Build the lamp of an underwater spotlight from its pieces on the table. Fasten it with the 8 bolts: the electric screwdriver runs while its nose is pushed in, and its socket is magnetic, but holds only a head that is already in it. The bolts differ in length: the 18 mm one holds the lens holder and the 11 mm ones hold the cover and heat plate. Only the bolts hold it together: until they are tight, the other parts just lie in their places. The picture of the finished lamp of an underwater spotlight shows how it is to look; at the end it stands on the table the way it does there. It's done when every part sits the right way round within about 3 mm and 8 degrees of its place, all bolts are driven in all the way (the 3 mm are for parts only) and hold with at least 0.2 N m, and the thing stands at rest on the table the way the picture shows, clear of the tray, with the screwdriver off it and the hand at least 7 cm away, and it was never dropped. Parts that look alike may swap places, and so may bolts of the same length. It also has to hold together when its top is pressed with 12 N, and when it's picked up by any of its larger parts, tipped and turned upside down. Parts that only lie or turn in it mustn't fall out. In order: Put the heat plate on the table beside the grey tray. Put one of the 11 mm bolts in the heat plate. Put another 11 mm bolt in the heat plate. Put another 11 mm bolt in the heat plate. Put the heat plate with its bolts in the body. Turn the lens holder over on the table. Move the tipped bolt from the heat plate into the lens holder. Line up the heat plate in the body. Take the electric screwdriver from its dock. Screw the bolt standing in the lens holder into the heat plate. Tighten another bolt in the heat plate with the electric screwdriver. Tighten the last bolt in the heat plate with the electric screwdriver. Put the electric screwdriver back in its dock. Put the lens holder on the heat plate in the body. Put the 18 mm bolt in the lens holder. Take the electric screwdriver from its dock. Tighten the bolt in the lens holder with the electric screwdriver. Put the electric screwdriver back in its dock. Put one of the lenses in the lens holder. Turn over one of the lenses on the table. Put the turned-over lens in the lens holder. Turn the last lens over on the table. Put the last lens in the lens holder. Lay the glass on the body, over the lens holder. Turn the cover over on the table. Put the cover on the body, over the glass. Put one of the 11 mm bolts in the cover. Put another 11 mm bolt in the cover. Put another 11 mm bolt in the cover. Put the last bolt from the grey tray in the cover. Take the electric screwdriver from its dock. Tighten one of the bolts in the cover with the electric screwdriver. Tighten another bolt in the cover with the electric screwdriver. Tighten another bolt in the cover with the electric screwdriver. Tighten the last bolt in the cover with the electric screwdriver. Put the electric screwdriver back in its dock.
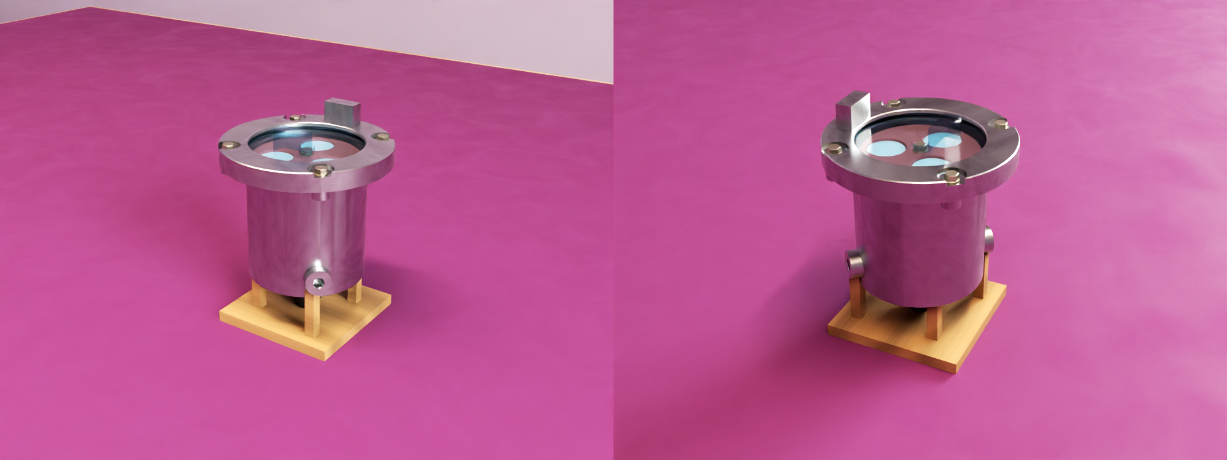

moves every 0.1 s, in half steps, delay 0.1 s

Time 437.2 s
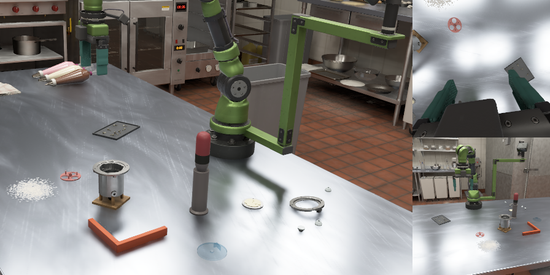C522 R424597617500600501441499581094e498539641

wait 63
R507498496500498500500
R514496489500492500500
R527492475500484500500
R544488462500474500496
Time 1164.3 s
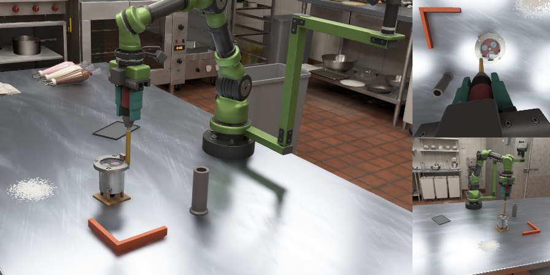C522 R457609556499600499423499564036e502544619

R504506502
hold
R501508502
hold
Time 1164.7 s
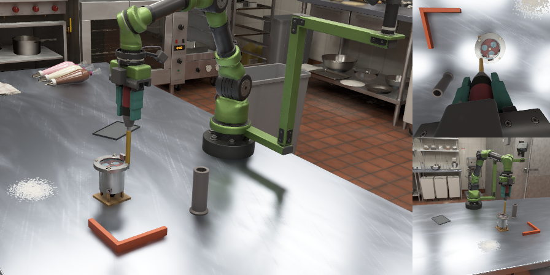C522 R457609556498600499423499564036e503543619

hold
R500506500
hold
R502508499
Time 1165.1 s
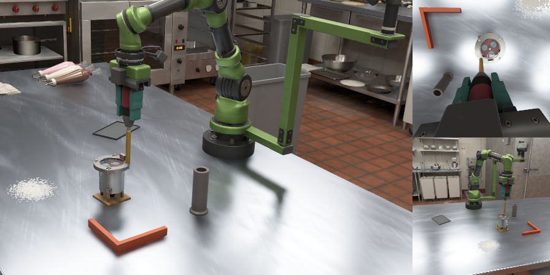C522 R457609556498600499423499564036e503543619

hold
hold
hold
R503506501
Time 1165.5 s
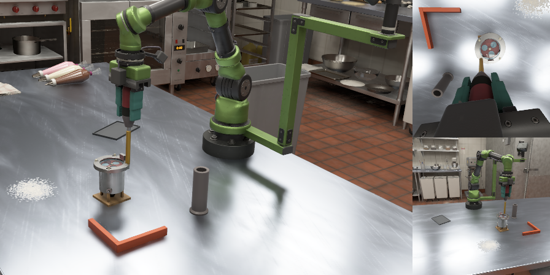C522 R457609556498600499423499564036e503543619

R503508501
hold
R501510502
hold
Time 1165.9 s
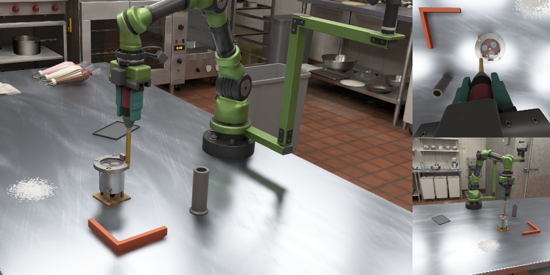C522 R457610556498600499423499564036e503543619

hold
hold
hold
hold
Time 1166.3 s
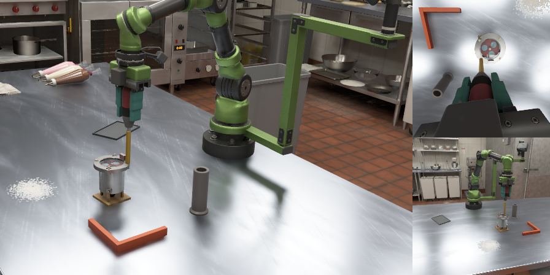C522 R457610556498600499423499564036e503543619

hold
hold
R501510502
R501512502
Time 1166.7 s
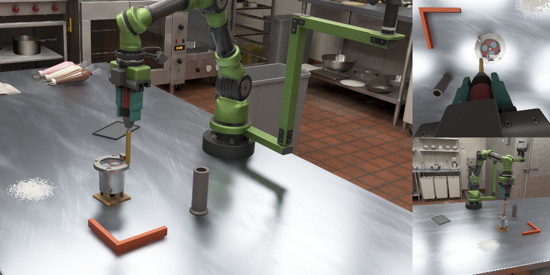C522 R457610556498600499423499564036e503543619

R498514501
R498516501
R498516504
R499518503
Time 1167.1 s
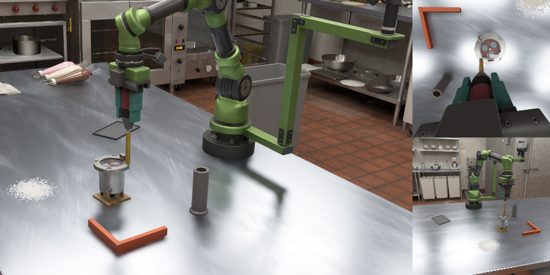C522 R456611556499600499423500564036e502544619

R499520503
hold
R499520503
R498522501
